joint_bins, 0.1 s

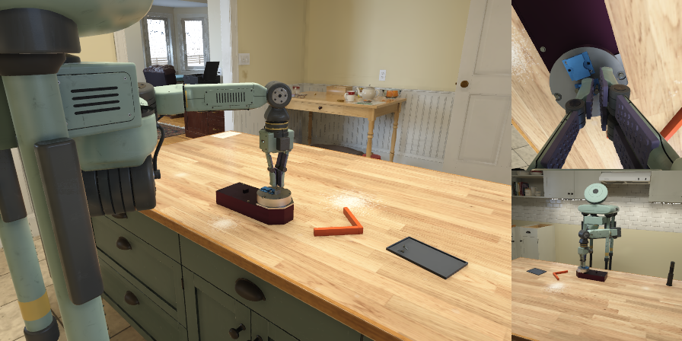R joints -61 101 88 98 79 91 -108, 735 102 870, 0 0 -100, 94 -34 0, 6. Torso joints 619. Base. Camera 0 -513 1222, 69 65 -32, 69 -73 -1

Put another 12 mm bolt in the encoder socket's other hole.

128 129 129 128 128 127 116 1 128 128 128 128
